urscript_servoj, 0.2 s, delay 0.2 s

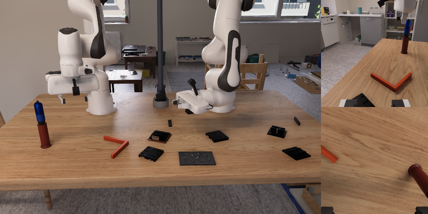R joints 6 -12 -8 147 -5 43 -18, 496 -376 238, 2 -3 -100, 35 -94 4, 80. L joints 3 12 16 151 127 77 12, 467 60 198, 34 -94 0, -94 -34 -1, 33. Camera 1541 -49 631, -92 3 -38, 3 100 0
servoj([0.1038, -0.2086, -0.1340, 2.5732, -0.0860, 0.7567, -0.3174]) # right
rq_move(0) # right
servoj([0.0576, 0.2099, 0.2775, 2.6327, 2.2159, 1.3357, 0.2054]) # left
rq_move(149) # left

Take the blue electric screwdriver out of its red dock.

servoj([-0.0099, -0.2818, -0.2358, 2.5180, -0.1003, 0.8950, -0.3334]) # right
